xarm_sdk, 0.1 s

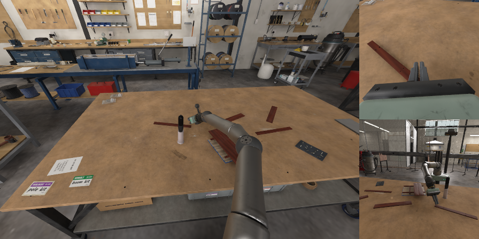R 877 -19 815, 72 38 -59, 47 -88 0, 4. Base. Camera 20 142 1457, 80 -7 -60, -9 -100 0
arm.set_servo_cartesian([876.8, -19.1, 815.4, 179.6, -54.1, 28.2])
arm.set_gripper_position(30)
base.move(0.0, 0.0, 0.0)

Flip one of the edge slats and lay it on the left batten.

arm.set_servo_cartesian([876.9, -18.1, 809.4, 179.6, -54.1, 28.2])
arm.set_gripper_position(54)
base.move(0.0, -0.1, 0.0)
